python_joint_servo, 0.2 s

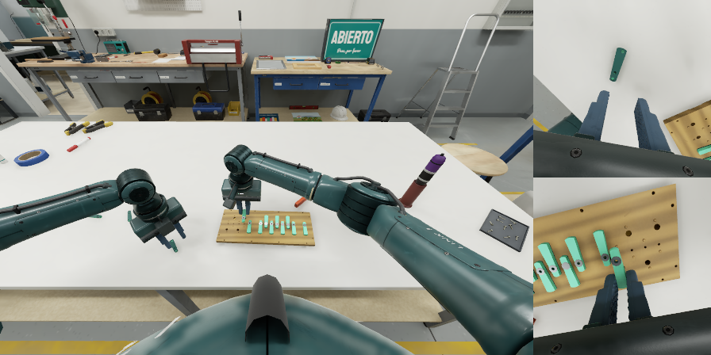R joints 67 -4 -76 61 63 -90 64, 492 75 60, 1 2 -100, 3 100 2, 12. L joints 60 63 -76 115 76 -82 -85, 386 263 65, -2 -7 -100, 70 -71 3, 32. Torso joints 373. Base. Head 0 42. Camera 113 1 547, 74 0 -67, 0 -100 0
right.servo_j([1.167, -0.077, -1.334, 1.058, 1.094, -1.568, 1.111])
right.gripper.move(0.012)
left.servo_j([1.040, 1.103, -1.326, 2.005, 1.329, -1.424, -1.481])
left.gripper.move(0.032)
torso.move(0.373)
base.move(0.000, 0.000, 0.000)
head.move(0.003, 0.733)

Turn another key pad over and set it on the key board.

right.servo_j([1.152, -0.121, -1.353, 0.964, 1.079, -1.546, 1.075])
right.gripper.move(0.000)
left.servo_j([1.024, 1.111, -1.354, 2.007, 1.246, -1.420, -1.532])
